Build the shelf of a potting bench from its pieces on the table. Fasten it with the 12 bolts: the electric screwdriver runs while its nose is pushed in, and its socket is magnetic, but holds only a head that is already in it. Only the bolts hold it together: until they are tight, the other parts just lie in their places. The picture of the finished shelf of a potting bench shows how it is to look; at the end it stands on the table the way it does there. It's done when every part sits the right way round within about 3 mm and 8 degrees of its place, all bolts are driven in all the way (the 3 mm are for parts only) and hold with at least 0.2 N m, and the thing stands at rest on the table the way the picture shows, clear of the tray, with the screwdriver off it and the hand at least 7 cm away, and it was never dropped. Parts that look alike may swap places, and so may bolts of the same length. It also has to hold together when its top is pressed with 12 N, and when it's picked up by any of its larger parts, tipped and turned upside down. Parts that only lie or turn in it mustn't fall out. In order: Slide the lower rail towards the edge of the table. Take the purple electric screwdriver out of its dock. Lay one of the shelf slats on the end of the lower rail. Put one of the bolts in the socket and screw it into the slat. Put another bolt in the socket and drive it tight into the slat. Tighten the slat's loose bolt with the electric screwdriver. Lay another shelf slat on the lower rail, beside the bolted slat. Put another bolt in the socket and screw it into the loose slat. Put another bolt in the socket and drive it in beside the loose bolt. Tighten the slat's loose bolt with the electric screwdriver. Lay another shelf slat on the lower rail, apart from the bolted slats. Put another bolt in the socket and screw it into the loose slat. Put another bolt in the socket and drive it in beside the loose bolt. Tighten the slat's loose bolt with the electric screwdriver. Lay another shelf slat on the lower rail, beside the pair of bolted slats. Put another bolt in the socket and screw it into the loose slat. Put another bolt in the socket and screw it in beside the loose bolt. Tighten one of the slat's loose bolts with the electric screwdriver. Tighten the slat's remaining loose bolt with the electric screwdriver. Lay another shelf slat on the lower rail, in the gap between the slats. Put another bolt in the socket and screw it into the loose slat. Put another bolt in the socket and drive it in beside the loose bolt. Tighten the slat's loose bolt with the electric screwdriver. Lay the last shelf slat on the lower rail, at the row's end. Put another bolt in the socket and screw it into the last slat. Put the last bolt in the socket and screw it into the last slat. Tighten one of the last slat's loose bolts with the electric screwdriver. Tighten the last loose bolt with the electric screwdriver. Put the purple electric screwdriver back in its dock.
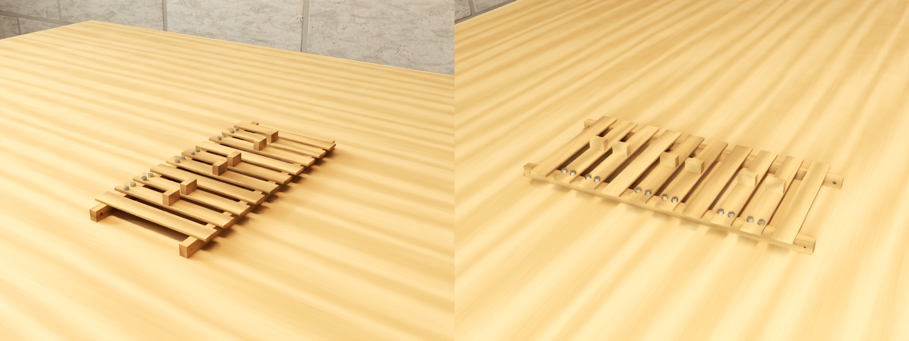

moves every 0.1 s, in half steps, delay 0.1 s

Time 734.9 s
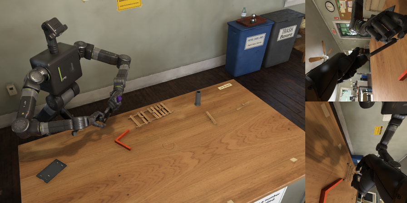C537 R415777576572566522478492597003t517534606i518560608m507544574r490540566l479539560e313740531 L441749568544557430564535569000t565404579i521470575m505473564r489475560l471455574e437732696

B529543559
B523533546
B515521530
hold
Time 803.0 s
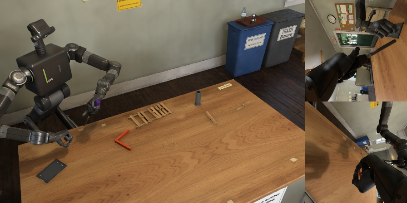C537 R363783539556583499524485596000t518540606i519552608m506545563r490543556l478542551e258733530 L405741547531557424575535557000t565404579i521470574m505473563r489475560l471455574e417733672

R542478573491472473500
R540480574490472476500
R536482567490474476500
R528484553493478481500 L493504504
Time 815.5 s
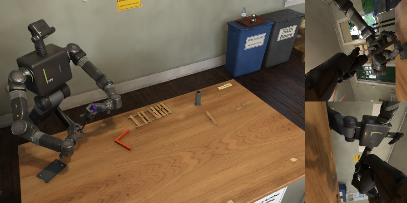C537 R376776560550546573438460567000t518536607i519555608m506545563r490543556l478542551e300749537 L392745544474523406587547487000t565404579i521470574m505473563r489475560l471455574e400750655

Rm500499508r500499504l501499504
R499498503t500501500m500500506r500498506l501499503
Rt500503500m500500503r500498504l501498503
Rm500500502
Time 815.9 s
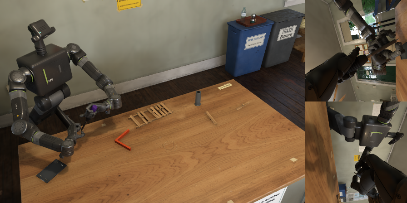C537 R376776560550546573438460567006t517531607i518560608m506543571r490541563l479540555e300749537 L392745544474522406587547487000t565404579i521470574m505473563r489475560l471455574e400750655

Rm500500502r500500502l500499502
Rl500500501 L500496504502500499500
Rm500500502
Rl500501501
hold
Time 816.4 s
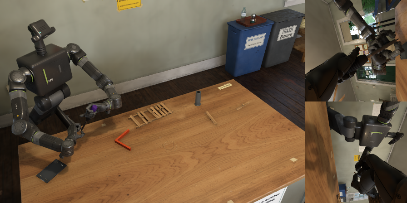C537 R376776560550546573438460567004t517533607i518561608m506543573r490540566l479538558e300749537 L392745544475523406588547488000t565404579i521470574m505473563r489475560l471455574e400750655

Rl500501501
Rl500500501 B503504505
B511512517
B522523533
B531533547
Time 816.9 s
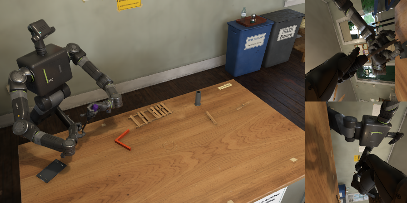C537 R379776562549546574437460566003t517533607i518561608m506543574r490540566l479539559e305749538 L395744546476523406588546489000t565404579i521470574m505473563r489475560l471455574e403750658

B537541557
B540545562
B541547564
B538544561
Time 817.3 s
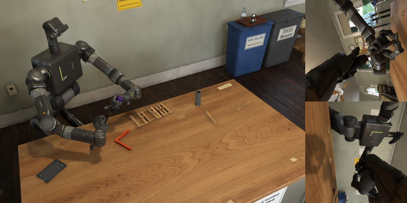C537 R415777580536546581427460556004t517533607i518561608m506543574r490540566l479539559e344749544 L434745567491523403588547503000t565404579i521470574m505473563r489475560l471455574e422750678

L491494501 B533538553
B526529541
B517519527
B507508511
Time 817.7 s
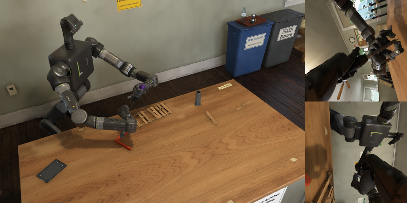C537 R445776603523547585420460544004t517533607i518561608m506543574r490540566l479539559e380749557 L467745593506522403587547516000t565404579i521470574m505473563r489475560l471455574e438750701

hold
hold
hold
hold
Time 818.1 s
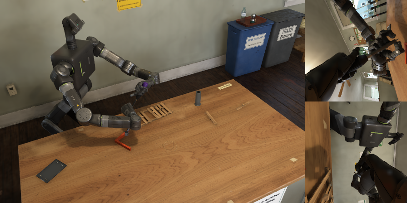C537 R448776606522546586419460542004t517533607i518561608m506543574r490540566l479539559e385749559 L469744596508523403587546518000t565404579i521470574m505473563r489475560l471455574e439750704

hold
hold
hold
hold
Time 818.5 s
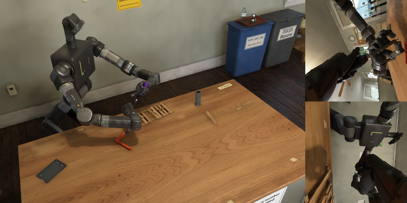C537 R449776606522546586419460542004t517533607i518561608m506543574r490540566l479539559e385749559 L470745596508523403586547518000t565404579i521470574m505473563r489475560l471455574e439750704

hold
hold
hold
hold
hold
